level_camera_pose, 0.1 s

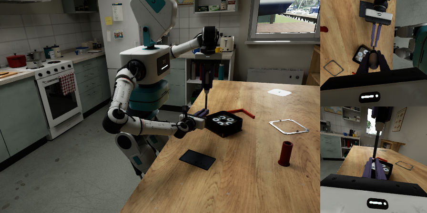R 219 495 1077, 59 4 81, 81 0 -59, 12. L 226 351 1085, -1 100 0, -95 -1 31, 29. Base. Camera 650, -2 39 92, 100 5 0
R555624519559504581581500441012 L556588521499600500405499531029 B500500500

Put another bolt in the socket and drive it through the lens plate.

L556585521499600500405499531000
